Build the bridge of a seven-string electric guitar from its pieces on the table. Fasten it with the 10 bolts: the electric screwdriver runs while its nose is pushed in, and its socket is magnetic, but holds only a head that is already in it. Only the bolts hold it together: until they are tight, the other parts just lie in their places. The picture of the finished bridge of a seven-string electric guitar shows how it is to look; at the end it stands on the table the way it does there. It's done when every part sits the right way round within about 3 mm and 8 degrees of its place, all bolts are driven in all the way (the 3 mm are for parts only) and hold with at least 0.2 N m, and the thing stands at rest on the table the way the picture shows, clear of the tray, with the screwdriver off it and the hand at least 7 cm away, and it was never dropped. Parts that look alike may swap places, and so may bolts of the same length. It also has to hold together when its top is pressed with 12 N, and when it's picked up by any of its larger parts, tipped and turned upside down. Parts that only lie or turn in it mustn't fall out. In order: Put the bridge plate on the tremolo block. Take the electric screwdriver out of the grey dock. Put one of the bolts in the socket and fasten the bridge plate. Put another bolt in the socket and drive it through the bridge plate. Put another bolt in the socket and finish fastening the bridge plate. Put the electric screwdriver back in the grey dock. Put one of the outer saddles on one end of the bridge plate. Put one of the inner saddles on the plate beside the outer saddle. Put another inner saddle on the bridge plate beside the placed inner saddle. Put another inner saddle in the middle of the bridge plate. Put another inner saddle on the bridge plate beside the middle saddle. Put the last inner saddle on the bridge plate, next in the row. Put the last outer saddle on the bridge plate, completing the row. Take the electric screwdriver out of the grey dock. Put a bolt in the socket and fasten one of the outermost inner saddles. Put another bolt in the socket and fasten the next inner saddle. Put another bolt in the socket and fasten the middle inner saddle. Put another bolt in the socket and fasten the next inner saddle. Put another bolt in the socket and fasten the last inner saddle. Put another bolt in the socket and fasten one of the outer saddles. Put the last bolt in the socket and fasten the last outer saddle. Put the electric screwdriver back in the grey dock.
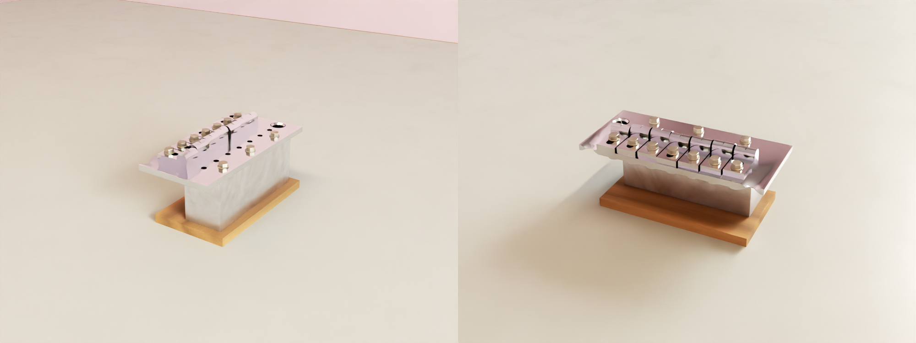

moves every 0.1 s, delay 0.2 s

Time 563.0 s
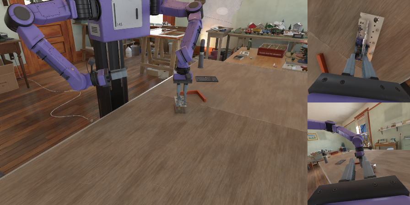C526 R466579491596486523524501403024e366517478 L536617509500600500400500501023e558518576

hold
L500501500
hold
L500502500
hold
L500501500
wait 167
L500501500500500500515
L500501500500500500506
hold
hold
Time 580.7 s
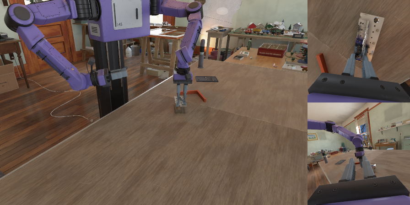C526 R466579491596486523524501403024e366517478 L536617509500600501400500501038e557518576

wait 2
L500499500
L500492500
L500483499
L500476499
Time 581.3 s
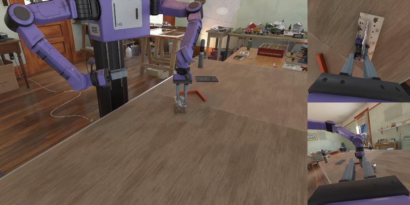C526 R466579491596486523524501403024e366517478 L536616509500600501400500501029e558518576

L500476500
L500480500
L500485500
hold
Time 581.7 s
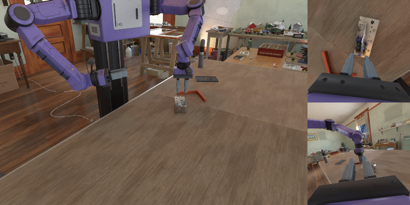C526 R466579491596486523524501403024e366517478 L536608508500600500400500501029e559513577

hold
hold
hold
hold
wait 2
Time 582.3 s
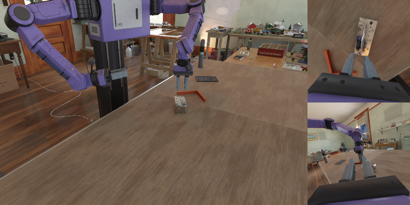C526 R466579491596486523524501403024e366517478 L536606508500600501400500501029e559511578

L499500499 B500500498
R498500500500501500500 L498500498500501500500 B500500492
R494500499500502500500 L495499494500502500500 B500500483
R489500497500503500500 L491499491500503500500 B500500475
R485500497500504500500 L487499488500504500500 B500500468
R485500498500504500500 L486500488500504500500 B500500461
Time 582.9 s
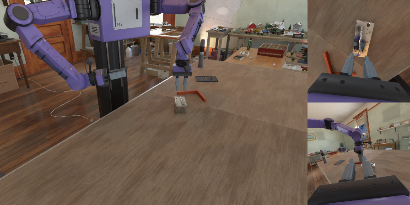C526 R463579491597486520520501402024e362518481 L533606506500600501400500504029e558512574

R486500499500504500500 L486500489500504500500 B500500454
R487499499500503500500 L487500490500504500500 B500500448
R487499499500503500500 L487500491500504500500 B500500443
R487500500500503499500 L488500492500503500500 B500500437
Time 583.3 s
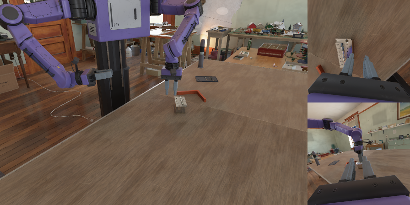C526 R444579489599486502502501400024e340518503 L515606490500600501403499523029e549513552

R488500501500503499500 L487500493500503500500 B500500432
R489500502500503500500 L488499494500503500500 B500500427
R491499502500503500500e495498512 L489499496500503500500 B500500424
R492500503500503500500 L490499497499503500500 B500500421
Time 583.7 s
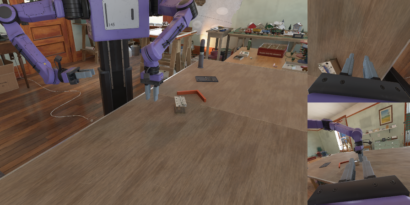C526 R419579491597486479479501402024e322519532 L490606476500600501411499545029e535514530

R494500503 L492500498 B500500419
R495500503500502500500 L493500499 B500500416
R496499502 L495500499500501500500 B500500415
R497500502 L496500500 B500500415
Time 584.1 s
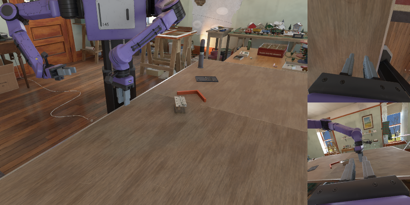C526 R394579501587486454453501412024e311518566 L457606467500600501426499567029e515514509

B500500417
B500500418
R502499500 L502500500 B500500419
R502499499 L503500500 B500500421
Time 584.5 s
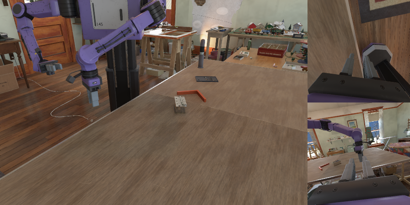C526 R374579515574486435434501425024e309518592 L428606467500600501443499582029e497515497

R503499498500499500500 L505500499500499500500 B500500425
R504500496 L506500498 B500500430
R505500494500498500500 L508500497500498500500 B500500435
R505500493500498500500 L510500496500498500500 B500500439
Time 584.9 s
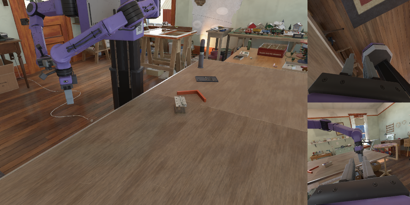C526 R357579535555486418417501444024e314518629 L397606475501600501466499594029e469514485

R504500492500497500500 L511500495500497500500 B500500445
R505500491500497500500 L511499494500497500500 B500500451
R505500490500497500500 L512499494500497500500 B500500458
R506500489500497500500 L513500492500497500500 B500500465
